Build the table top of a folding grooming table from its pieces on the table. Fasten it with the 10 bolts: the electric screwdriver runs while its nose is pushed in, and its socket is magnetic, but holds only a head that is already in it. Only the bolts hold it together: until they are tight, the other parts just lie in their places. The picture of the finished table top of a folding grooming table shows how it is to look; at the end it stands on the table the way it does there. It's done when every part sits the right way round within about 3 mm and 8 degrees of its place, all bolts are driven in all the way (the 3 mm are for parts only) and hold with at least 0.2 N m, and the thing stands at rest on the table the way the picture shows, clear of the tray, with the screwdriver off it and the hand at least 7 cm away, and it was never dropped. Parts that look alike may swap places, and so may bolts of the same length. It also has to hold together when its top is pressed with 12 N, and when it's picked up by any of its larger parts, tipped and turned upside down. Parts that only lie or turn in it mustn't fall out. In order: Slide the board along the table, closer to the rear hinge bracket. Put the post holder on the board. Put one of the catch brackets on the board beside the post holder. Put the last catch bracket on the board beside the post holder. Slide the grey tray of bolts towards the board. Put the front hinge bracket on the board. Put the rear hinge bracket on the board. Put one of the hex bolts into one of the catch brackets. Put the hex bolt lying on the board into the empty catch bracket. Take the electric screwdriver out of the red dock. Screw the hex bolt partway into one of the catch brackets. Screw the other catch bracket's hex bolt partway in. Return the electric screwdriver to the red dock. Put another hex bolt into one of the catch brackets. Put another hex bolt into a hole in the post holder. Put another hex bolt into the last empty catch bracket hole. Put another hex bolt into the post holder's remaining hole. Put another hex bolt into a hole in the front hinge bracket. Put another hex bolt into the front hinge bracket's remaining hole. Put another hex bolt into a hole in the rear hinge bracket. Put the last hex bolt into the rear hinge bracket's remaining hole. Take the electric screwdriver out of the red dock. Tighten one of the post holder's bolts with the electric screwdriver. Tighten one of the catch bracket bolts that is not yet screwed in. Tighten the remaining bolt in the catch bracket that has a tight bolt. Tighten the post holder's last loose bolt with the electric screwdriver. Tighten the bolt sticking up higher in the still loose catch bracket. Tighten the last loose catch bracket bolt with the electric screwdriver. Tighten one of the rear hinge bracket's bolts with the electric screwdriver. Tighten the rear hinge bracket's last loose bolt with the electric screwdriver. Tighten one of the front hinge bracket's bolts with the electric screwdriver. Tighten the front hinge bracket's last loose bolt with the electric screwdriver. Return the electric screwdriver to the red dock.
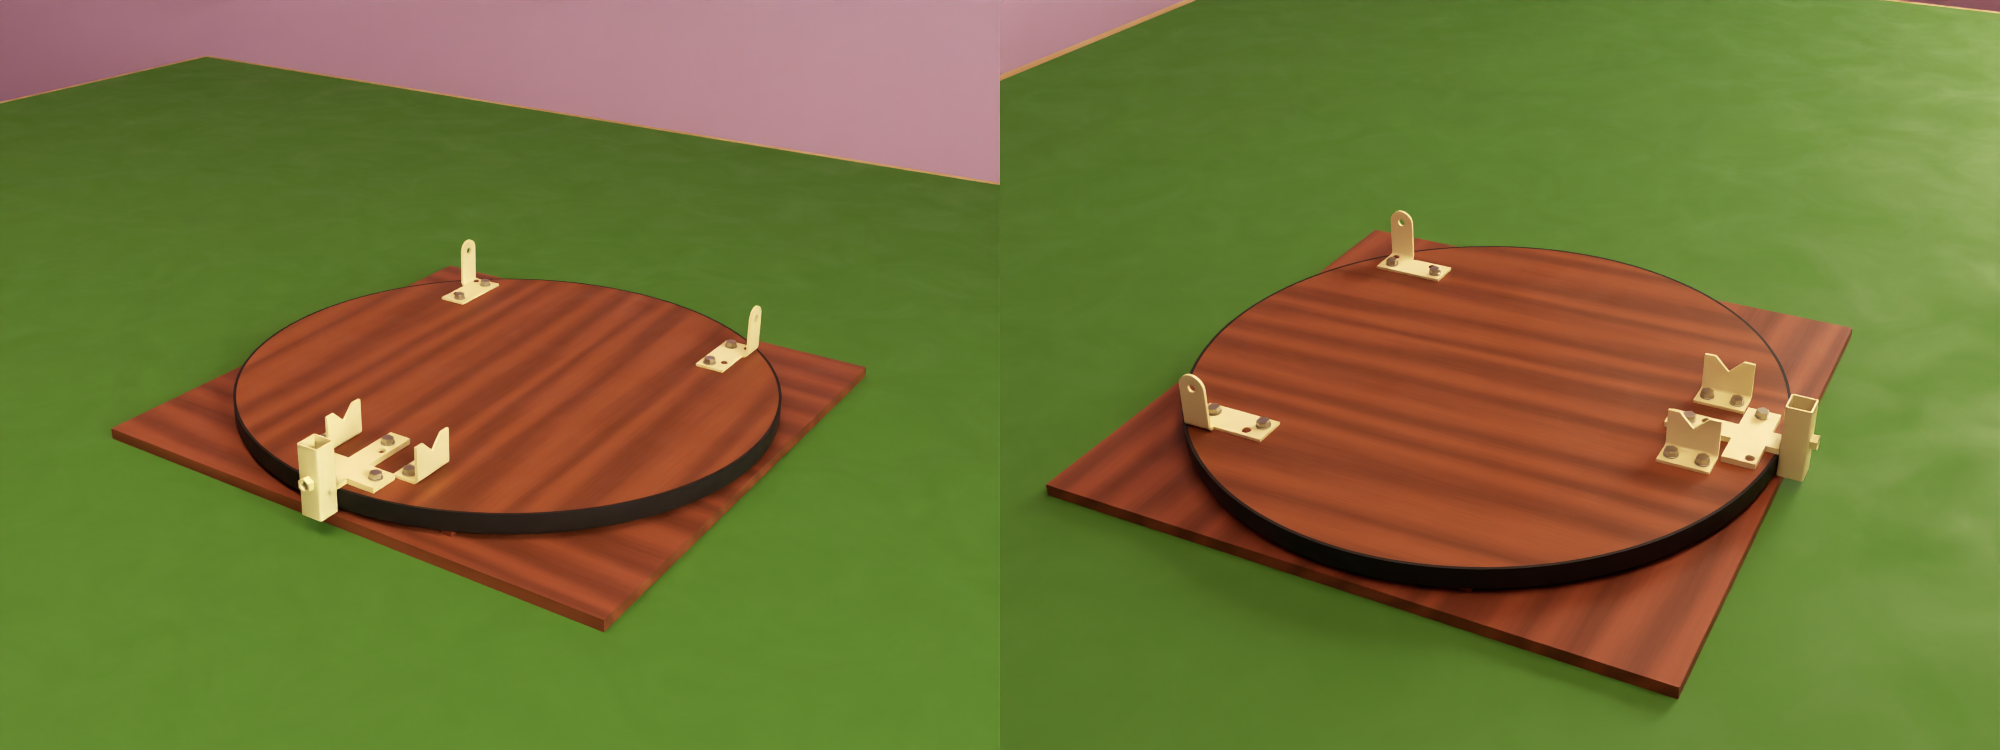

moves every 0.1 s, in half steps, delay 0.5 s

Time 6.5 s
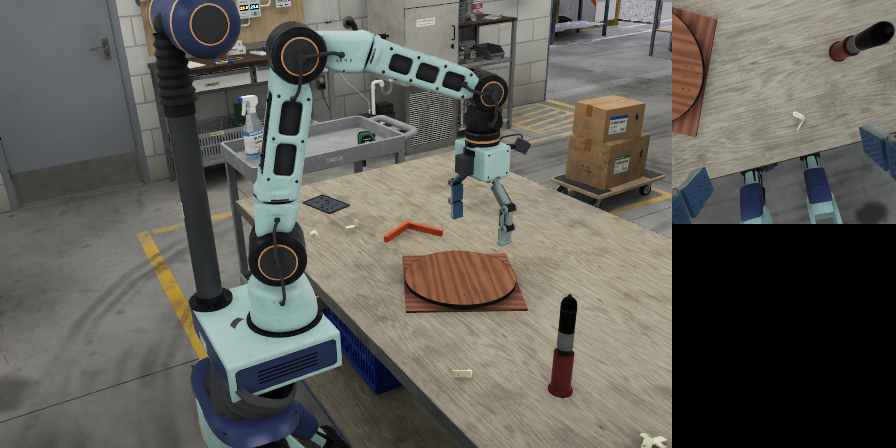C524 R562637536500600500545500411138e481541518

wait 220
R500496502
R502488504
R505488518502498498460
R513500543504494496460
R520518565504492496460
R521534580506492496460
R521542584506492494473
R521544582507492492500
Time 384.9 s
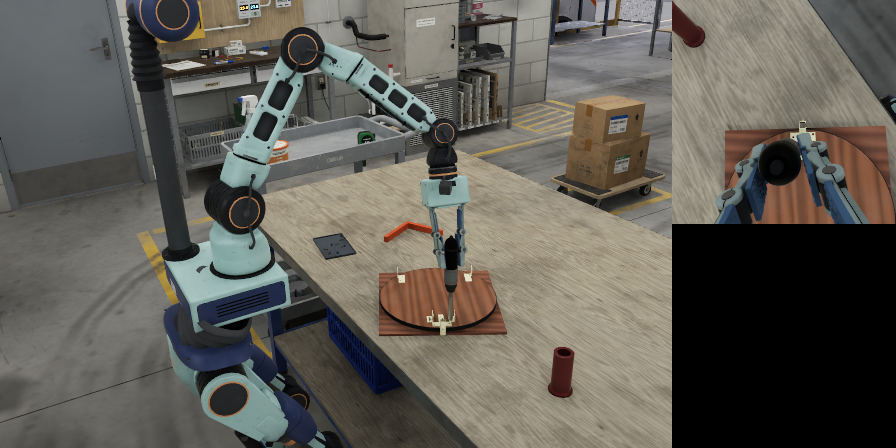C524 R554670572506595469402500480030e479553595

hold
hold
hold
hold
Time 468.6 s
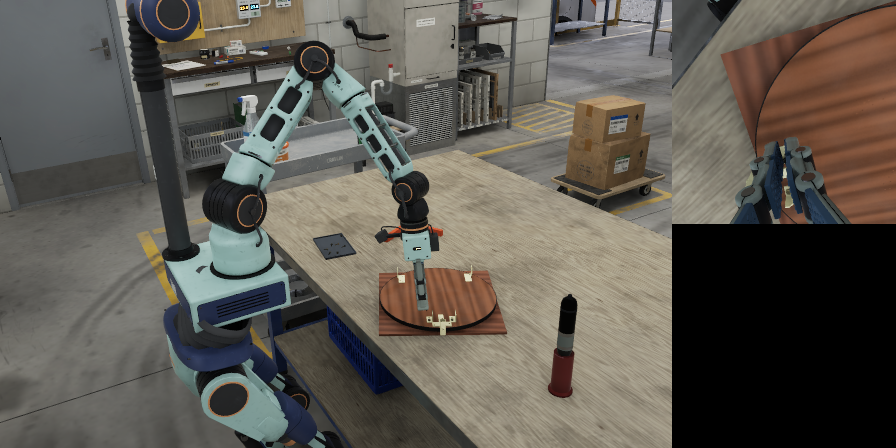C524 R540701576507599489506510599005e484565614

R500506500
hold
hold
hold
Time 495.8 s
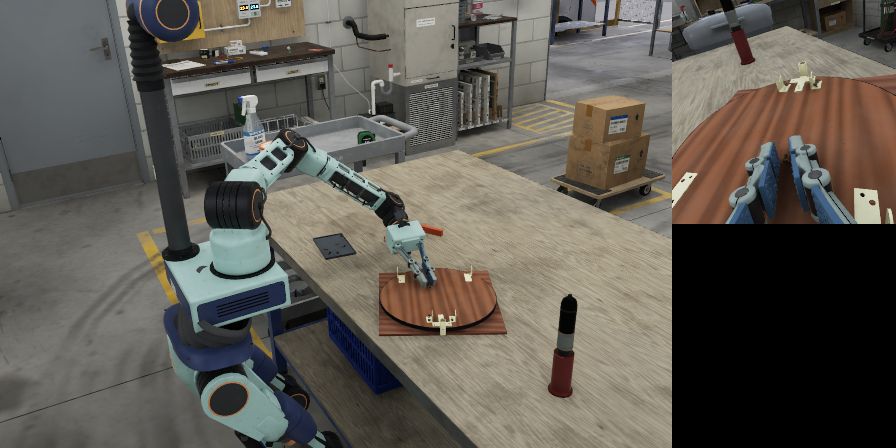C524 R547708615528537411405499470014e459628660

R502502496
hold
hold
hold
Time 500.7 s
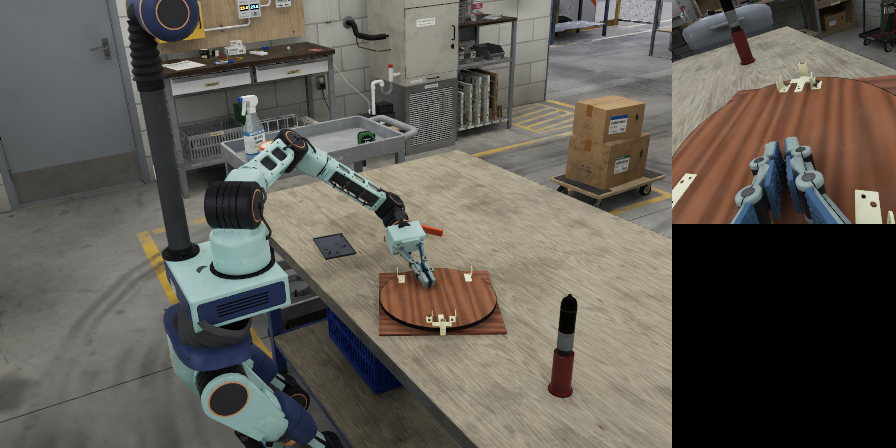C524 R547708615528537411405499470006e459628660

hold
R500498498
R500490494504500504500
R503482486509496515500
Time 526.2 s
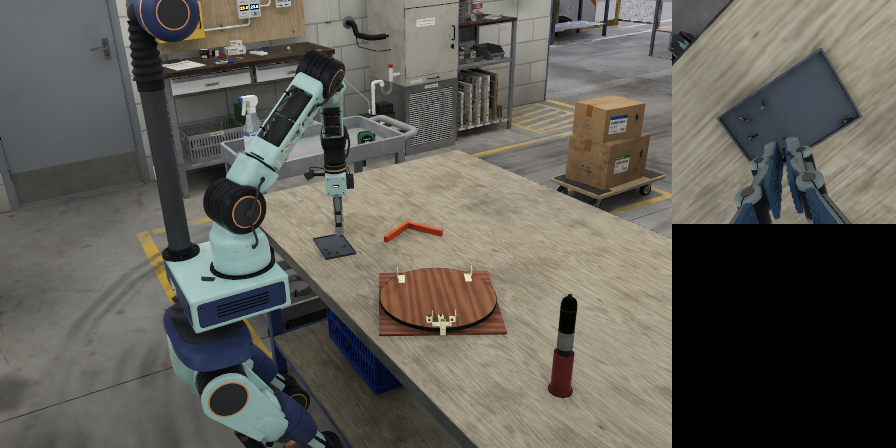C524 R492699683500600501508499600006e487570618

R535494456498576500500
R537496456498578500500
R537496456500578500500
R537496454500576500500
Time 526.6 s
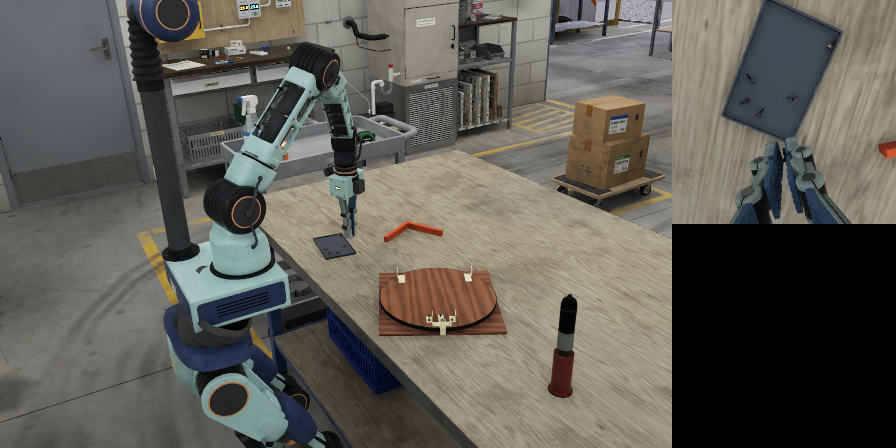C524 R500698673500600501563500578006e484565614

R537496452498576500500
R537496454498578498500
R535498456500578498500
R535500454500576500500
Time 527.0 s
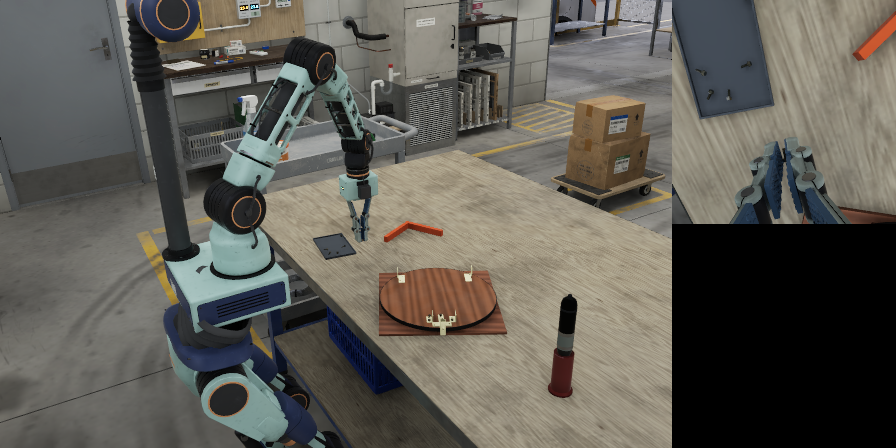C524 R507696663500600500595499531006e481561610

R537500452500576500500
R537502454500578500500
R535504456500576500500
R535506456498576500500
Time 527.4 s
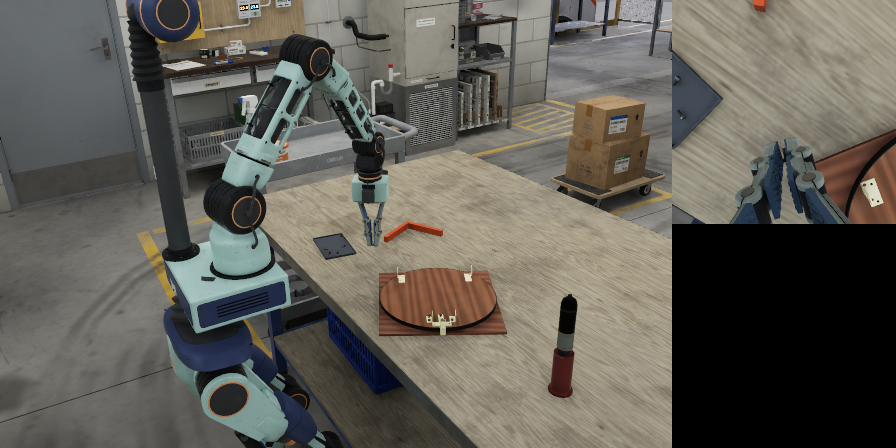C524 R515696653501600500596499473006e480559608

R537504454498578500500
R537504454500578498500
R535506454500578498500
R535508454500578500500
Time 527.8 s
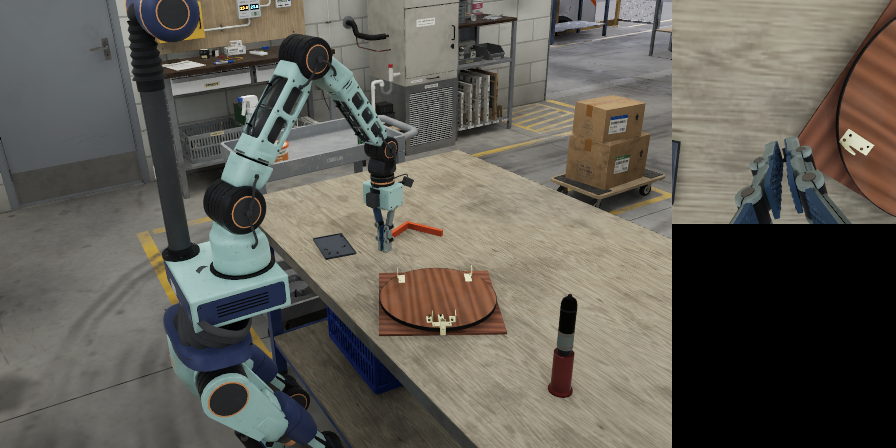C524 R522696643501600500565500424006e479558606

R535508456500576500500
R535508454500578500500
R535508456500576498500
R535510456500576498500
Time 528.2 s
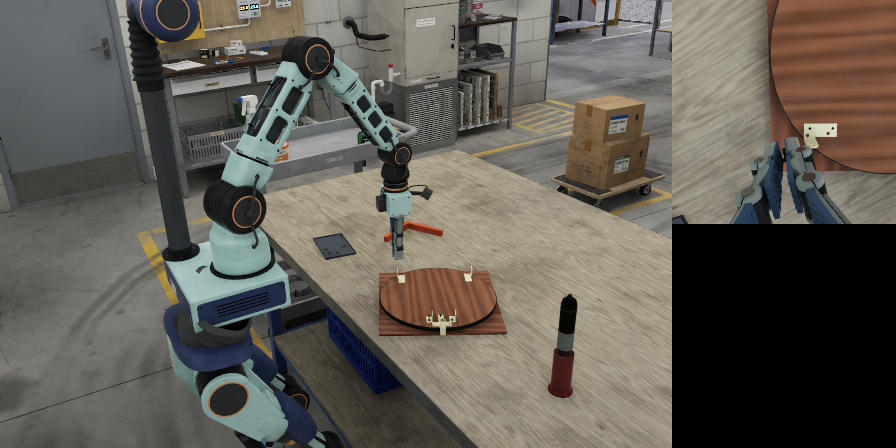C524 R530697634501600499512499401006e481559607

R535510456500576500500
R535512454500576500500
R533520458498570500500
R528526466498556498500
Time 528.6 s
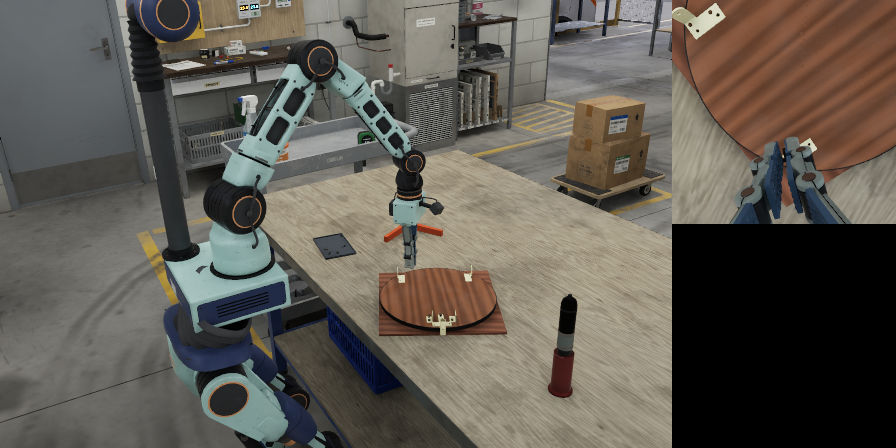C524 R538699624500600500455500411006e483561607

R515530481500532498500
R504526494
R500516500
hold
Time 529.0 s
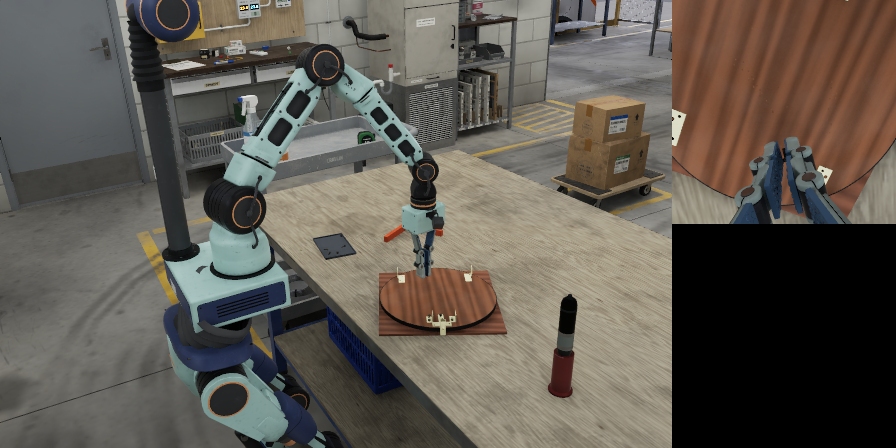C524 R545701615500600500414500449006e487564608

R500502502
R500502502500500502508
hold
R500502500500500500500
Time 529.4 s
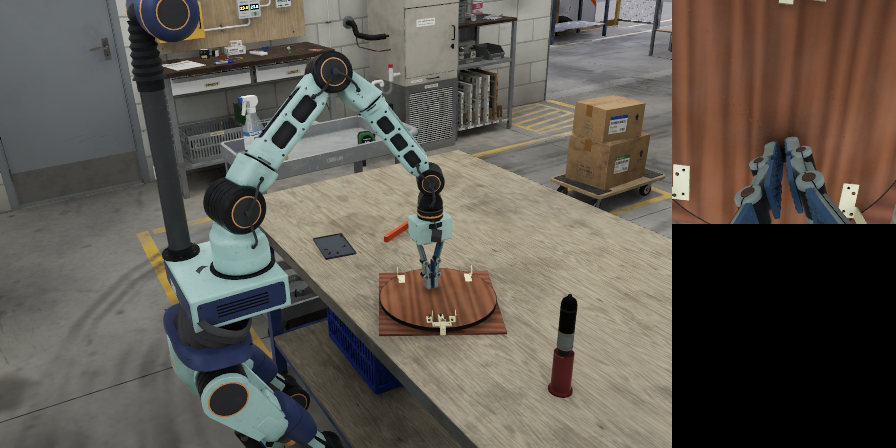C524 R548707612500600500405500468006e491569610

hold
R498500500498500500500
R498496500494500500500
R498490502484500497500
R498484504465502490500e451516579
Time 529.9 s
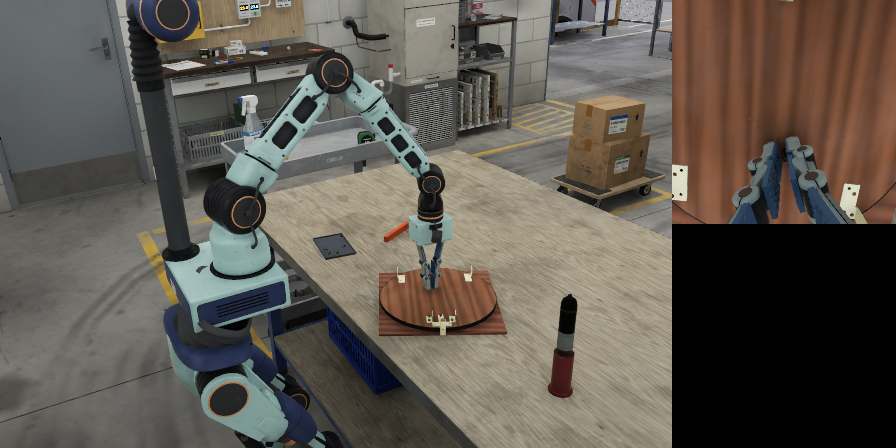C524 R548707612500600500405500468014e492569610

R495484510445504484500
R497488512435504480500
R499490510439502480500
R500492506453502483500
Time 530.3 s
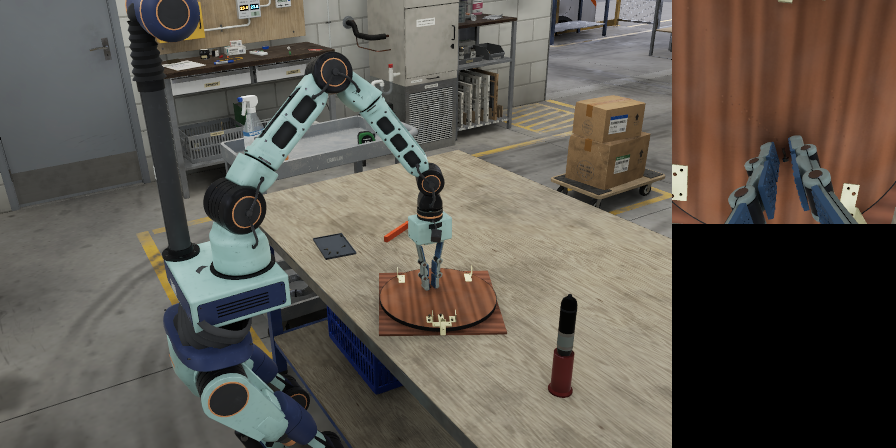C524 R548707612500600498405499468014e491569611

R500494502469502488500
R502498500
hold
hold
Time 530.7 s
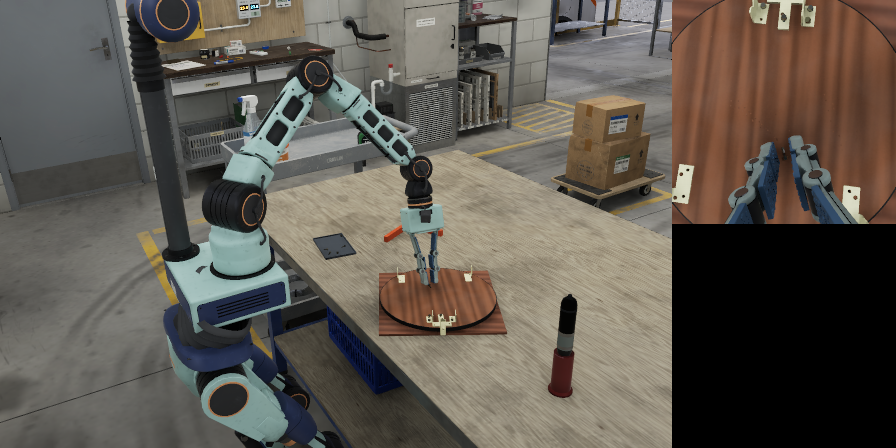C524 R547704613509593465404498471014e477578634

hold
hold
hold
hold
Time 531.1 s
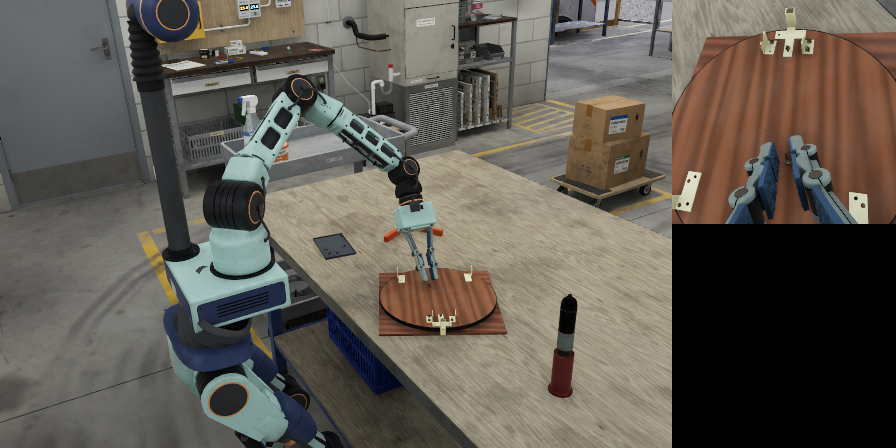C524 R548703614516581443404499472014e468590647

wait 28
R500502502492500497500
R498504502480498495500
R498508506463498490500
R497512508443498482500
R497516510437496480500
R497520508447496482500
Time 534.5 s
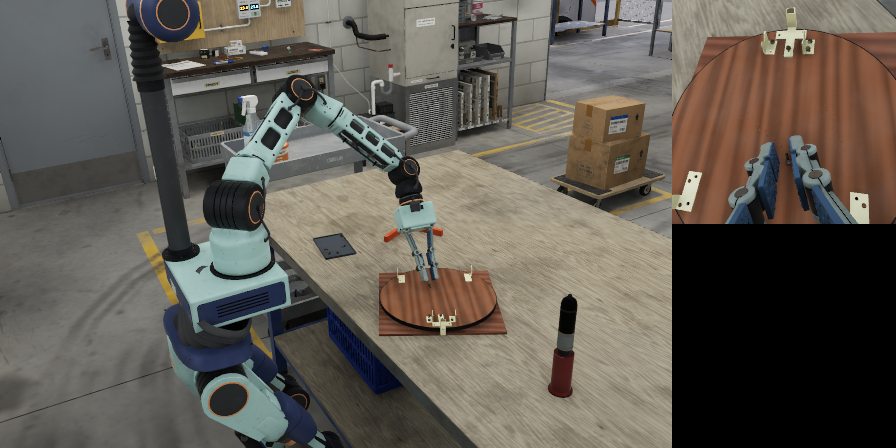C524 R548703613516581443404499472014e468590647

R498518502465498490500
R500512500484500495500
hold
hold
